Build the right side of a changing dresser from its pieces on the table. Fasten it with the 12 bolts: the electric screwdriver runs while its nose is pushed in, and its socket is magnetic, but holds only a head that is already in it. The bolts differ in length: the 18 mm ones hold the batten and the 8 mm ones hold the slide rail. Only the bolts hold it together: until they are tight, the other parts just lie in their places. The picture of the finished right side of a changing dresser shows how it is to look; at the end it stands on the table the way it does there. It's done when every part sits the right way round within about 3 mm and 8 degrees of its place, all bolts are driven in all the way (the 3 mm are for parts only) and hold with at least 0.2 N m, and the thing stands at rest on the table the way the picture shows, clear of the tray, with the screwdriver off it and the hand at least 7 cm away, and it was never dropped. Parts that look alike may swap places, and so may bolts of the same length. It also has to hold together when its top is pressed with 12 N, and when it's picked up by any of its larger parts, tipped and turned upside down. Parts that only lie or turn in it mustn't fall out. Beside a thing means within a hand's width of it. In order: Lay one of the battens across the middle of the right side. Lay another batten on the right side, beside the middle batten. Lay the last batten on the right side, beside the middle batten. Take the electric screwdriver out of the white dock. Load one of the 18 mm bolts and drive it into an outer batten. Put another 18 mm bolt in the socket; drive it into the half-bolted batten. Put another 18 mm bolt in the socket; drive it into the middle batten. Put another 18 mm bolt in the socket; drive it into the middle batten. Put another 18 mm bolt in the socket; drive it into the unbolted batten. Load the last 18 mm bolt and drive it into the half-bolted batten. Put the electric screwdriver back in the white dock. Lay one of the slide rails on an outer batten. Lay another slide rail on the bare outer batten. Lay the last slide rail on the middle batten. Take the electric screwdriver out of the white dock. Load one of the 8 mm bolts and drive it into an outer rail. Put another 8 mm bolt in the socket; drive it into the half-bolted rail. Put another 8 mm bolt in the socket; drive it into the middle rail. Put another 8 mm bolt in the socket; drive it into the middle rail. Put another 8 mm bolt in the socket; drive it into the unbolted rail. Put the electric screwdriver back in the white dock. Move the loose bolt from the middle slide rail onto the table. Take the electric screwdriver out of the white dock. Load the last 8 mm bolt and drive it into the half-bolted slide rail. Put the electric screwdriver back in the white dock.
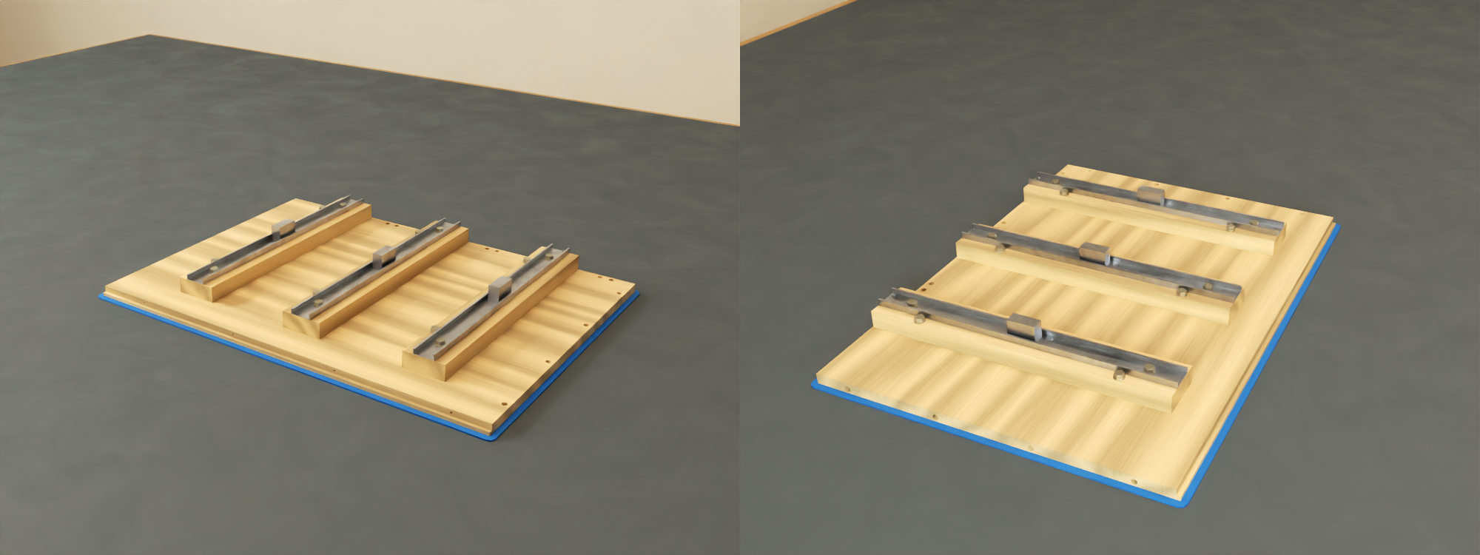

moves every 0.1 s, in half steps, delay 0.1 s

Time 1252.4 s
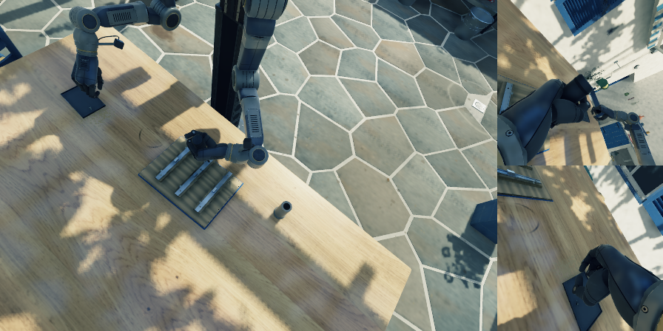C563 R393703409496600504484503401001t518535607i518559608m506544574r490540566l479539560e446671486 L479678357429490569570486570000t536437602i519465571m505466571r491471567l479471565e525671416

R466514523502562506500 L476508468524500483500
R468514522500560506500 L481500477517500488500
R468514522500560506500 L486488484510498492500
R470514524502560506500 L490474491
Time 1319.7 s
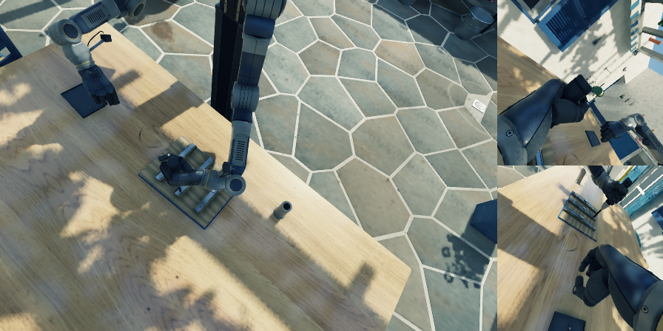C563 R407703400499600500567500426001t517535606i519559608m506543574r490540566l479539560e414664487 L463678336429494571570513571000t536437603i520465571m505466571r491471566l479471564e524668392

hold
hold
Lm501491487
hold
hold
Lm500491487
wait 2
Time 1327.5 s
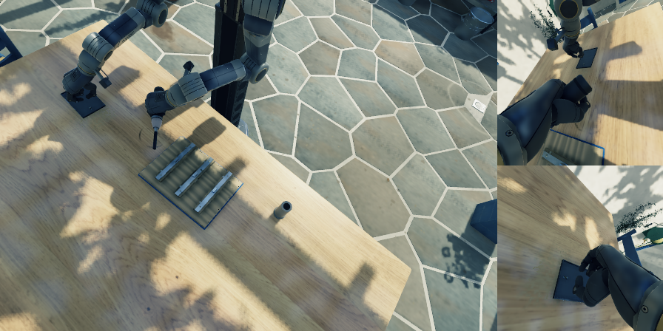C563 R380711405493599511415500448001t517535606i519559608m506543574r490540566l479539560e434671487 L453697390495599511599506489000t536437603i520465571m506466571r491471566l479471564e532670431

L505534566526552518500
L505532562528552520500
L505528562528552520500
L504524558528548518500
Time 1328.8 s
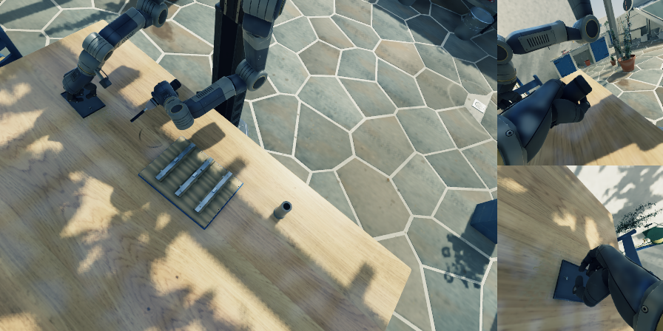C563 R380711405493599511415500448001t517535606i519559608m506543574r490540566l479539560e434671487 L454710420493586551563544436000t536437603i520465571m505466571r491471566l479471564e531671422

hold
hold
L503498501
hold
hold
hold
hold
Lr498487491
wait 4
Li501492484
hold
Lm501491488
hold
Ll498488482
hold
hold
Lm500491488
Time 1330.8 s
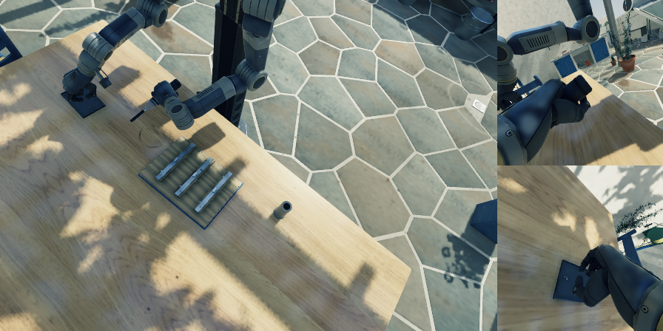C563 R380711405493599511415500448001t517535606i519559608m506543574r490540566l479539560e434671487 L454710421492586551562544436000t536437603i520465571m505466570r491471566l479471564e531671422

hold
Ll499488482
hold
hold
hold
Lm499491488l500488482
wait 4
Li502492485
R503500501
R503512501
R503528501
R501544502 Lm500490488
R501552502
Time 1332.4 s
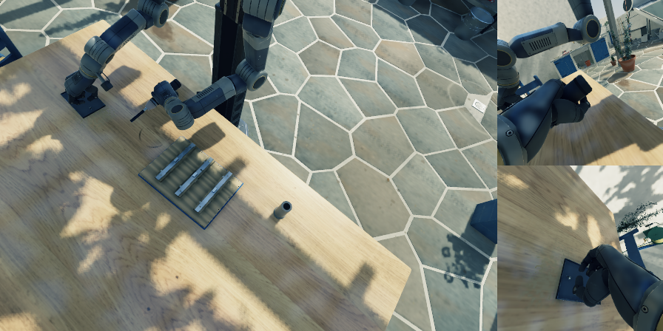C563 R380716405493599511415500448001t517535606i519559608m506543574r490540566l479539560e435671487 L454710421492586551562544436000t536437603i520465571m505466570r491471566l479471564e531671422

R503544501
R503530501
R503520501
R501514502
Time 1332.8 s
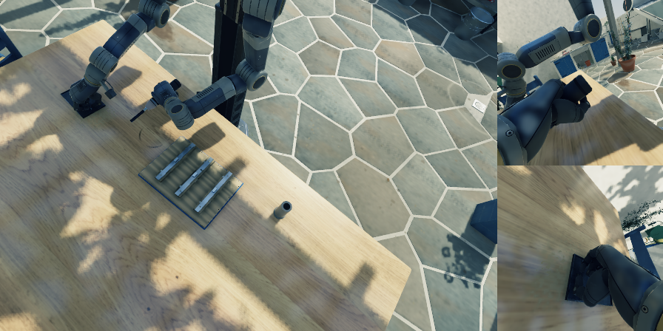C563 R380725405493599511415500447001t517535606i519559608m506543574r490540566l479539560e436671487 L454710421492586551562544436000t536437603i520465571m505466570r491471566l479471564e531671422

R501510502 Ll499488483
R501508502
R503506501i499501500
hold
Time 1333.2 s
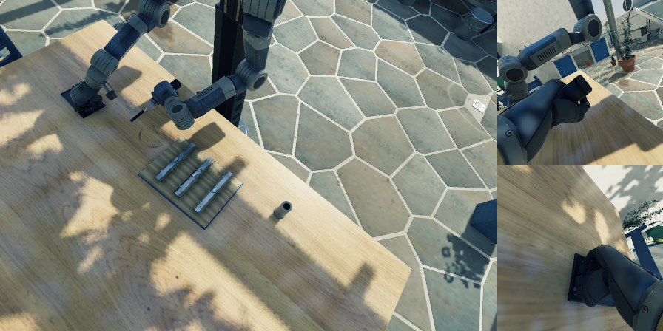C563 R380727405493599510415499448001t517535606i519558607m506543574r490540566l479539560e436671487 L454710421492586551562544436000t536437603i520465571m505466570r491471566l479471564e531671422

Ri499502501
hold
Rt500500501i499502502 Lm501491488r499487492
R501504504t500504501i500497502
R500504506
R499506509i500496501
R499506509t500502500i500496501
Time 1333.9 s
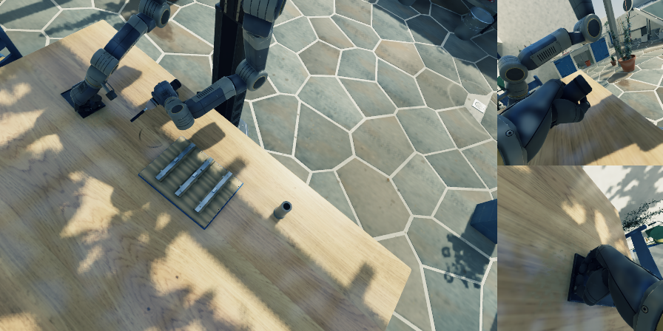C563 R380726405493599510415499447000t517538606i519556607m506543574r490540566l479539560e437671487 L454710421492586551562544436000t536437603i520465571m506466570r491470566l479471564e531671422

R500506511t500503500i500496501
R498506511t500500501 Lm500490488
R500506511t500500499i500500499m500500499r500500499l500500499
Rm500500498r500500497l500500498 Li501492484
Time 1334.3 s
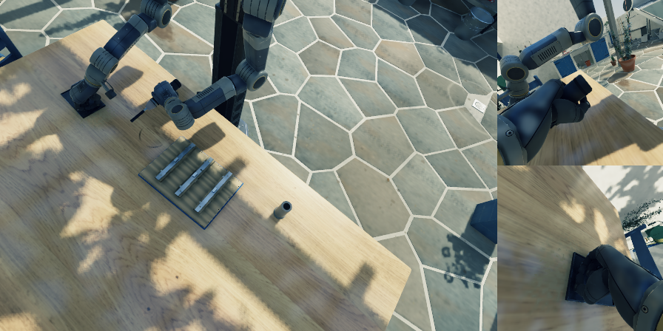C563 R379726406493599510415499447000t518539607i519553608m506543574r490540566l479539560e438671487 L454710420492586551562544436000t536437603i520465571m506466570r491470566l479471564e531671422

Rt500502499i500499500m500500497l500500497 Lm499491488
Rm500500497r500500497 Lr498487491
Rr500501498l500501498
Rm500500498
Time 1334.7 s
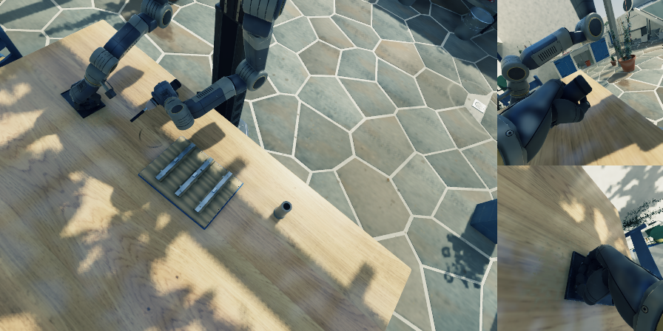C563 R379727406493599510415499447000t518539606i519553607m506543571r490540563l479539557e438671487 L454710421492586551562544436000t536437603i520465571m505466571r491470566l479471564e531671422

hold
Rt500503499i500498500r500500499
R501502504t500504498m500501498r500501498l500500499
R501498504i500497499l500500498
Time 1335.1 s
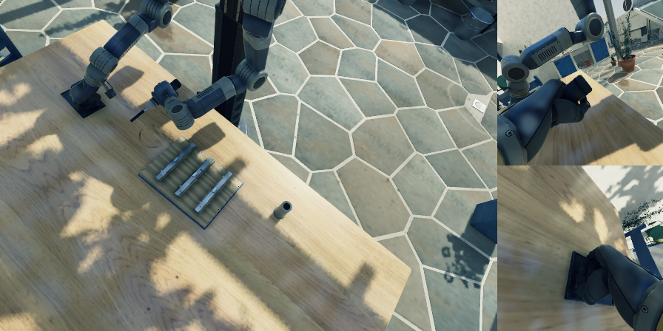C563 R379727406493599510415499447000t518539606i519553607m506543569r490541562l478540556e438671487 L454710421492586551562544436000t536437603i520465571m505466571r491470566l479471564e531671422

R501492504m500500497r500501498
R501486504m500500498r499500498l500501498
R503480501m500500498
R502480499r500500499
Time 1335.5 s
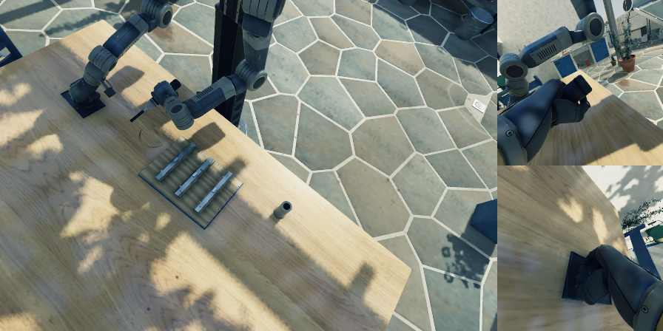C563 R379725407493599511415500448000t517540606i519553608m506544566r490542559l478541553e439671487 L454710421492586551562544436000t536437603i520465571m505466571r491470566l479471564e531671422

R502488499
Lm500490488
Ll499489482
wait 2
R503496501 L501496497
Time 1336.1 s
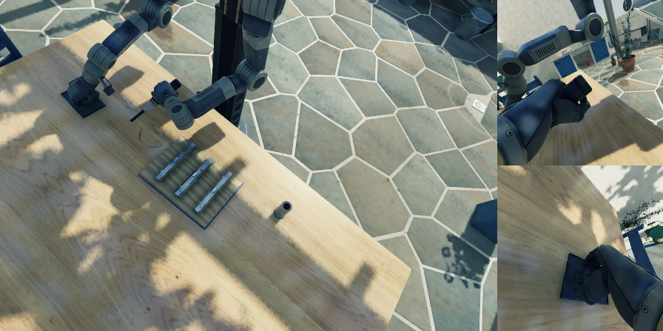C563 R379723407493599511415500448000t517540606i519553608m506544565r490542558l478541553e438671487 L454710421492586551562544436000t536437603i520465571m505466570r491470566l478471564e531671422

R508488497497506499500 L502488489502496499500
R514476493496514499500 L504478475510492498500
R522464486496528501500i501497498 L507466455521484499500i502492485
R533460480496544499500 L510454439529476498500m501491488
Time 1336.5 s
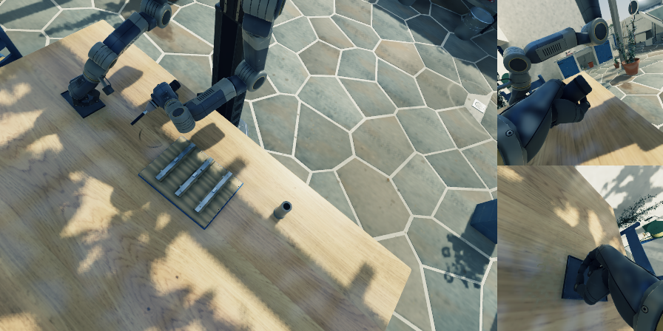C563 R380720406494599510412499452000t517540606i519553608m506544565r490542558l478541553e438671487 L454708418491584554565546439000t536437603i520465571m505466570r491470566l478471564e530671421

R542466476491556499500 L512444428535470496500l499488482
R549478476491564499500 L513440423538470495500
R553494475491568499500t501503499 L513440423537470495500
R552512473490568502500e459478421 L511440424537470495500
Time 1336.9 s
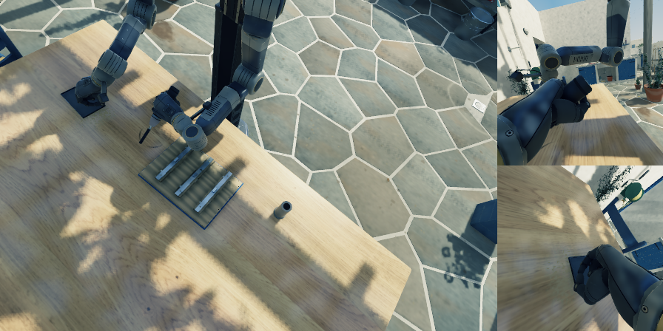C563 R390713400498600504400498497000t517540606i520553607m506544565r490542558l478541553e426669479 L456694401478564573577557473000t536437603i520465571m506466570r491470566l478471564e528671417

R549530476492564501500 L511440426537470495500
R538542482491556499500 L511440426535472496500m500490488
R526546489493542498500 L511438426535472496500
R515544495496528499500 L511438426535470496500
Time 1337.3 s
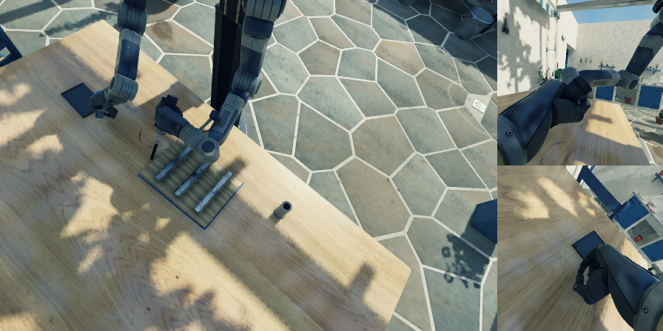C563 R400721394498600499409499541000t518540606i520553607m506544565r490542558l478541553e422665463 L458680384462543582582557508000t536437603i520465571m506466570r491470566l478471564e527671413

R508532499497514499500 L510440428535470496500
R503518501 L510440426535470496500m499491488
R501510502 L510440426537470495500
R501504502 L511442426537468495500
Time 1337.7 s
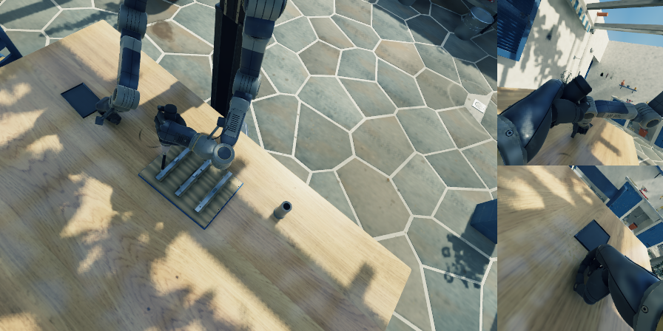C563 R401727394498600498413500550000t518540606i520553607m506544565r490542558l478541553e423664459 L459666366444520580578547542000t536437603i520465571m505466570r491470566l478471564e526671410

L511442426538468495500l500488482
L510446426540468494500i501492485r499487491
L511454430536468493500
L511462441530474495500
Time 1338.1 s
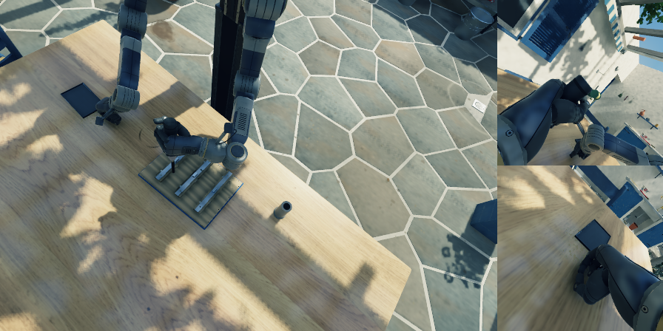C563 R401727393498600497413500550000t518540606i520553607m506544565r490542558l478541553e423664459 L461654349426500567565526571000t536437603i520465571m505466570r491470566l479471564e526671409

L507474459520482497500
L504486477509490497500
L502492493504496499500
Ri500496498 L501496502499498498500
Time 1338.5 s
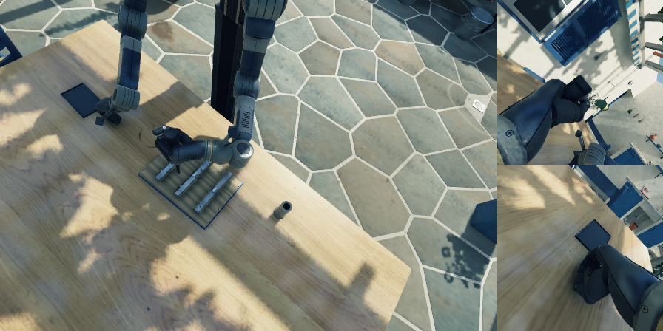C563 R401727393498600497413500550000t518540606i520553607m506544565r490542558l478541553e423664459 L462649340419492558557514581000t536437603i520465571m505466570r491470566l479471564e526671408

hold
Lm500490488
L499498503499500498500l499488482
hold
Lr498487491
L499496504
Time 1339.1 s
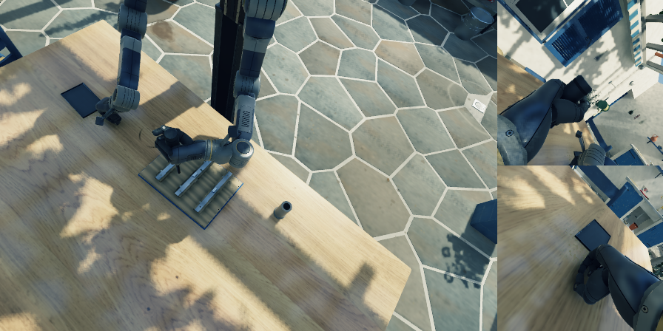C563 R401727393498600497413500550000t518540606i519553607m506544565r490542558l478541553e423664459 L462649340418492557556514582000t536437603i520465571m505466570r491470566l479471564e526671408

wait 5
Lm501491488
hold
hold
hold
Rt500502499
hold
Lm500491488
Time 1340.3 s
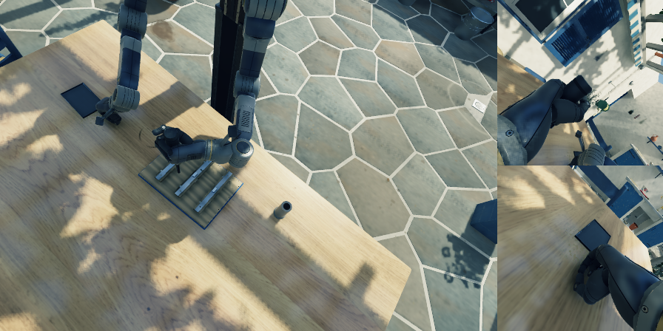C563 R401727393498600497413500550000t518540606i519553607m506544565r490542558l478541553e423664459 L462649340418492557556514582000t536437603i520465571m506466570r491471566l479471564e526671408

hold
hold
hold
hold
Lm499490488
hold
hold
hold
hold
Lr499487491
Li502492484
hold
hold
Lm500491488
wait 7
Rt500502500
Rt500501500i500499499
Rt500499500i500501500
Rt500498500i500502500 Lm501490488
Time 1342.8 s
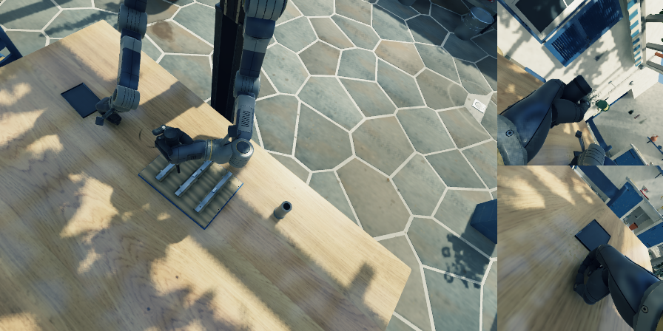C563 R401727394498600497413500550000t518540606i519553607m506544565r490542558l478541553e423664459 L462649340418492557556514582000t536437603i520465571m505466570r491470566l479471564e526671408

hold
Rt500499500 Li501492485
R499500503
hold
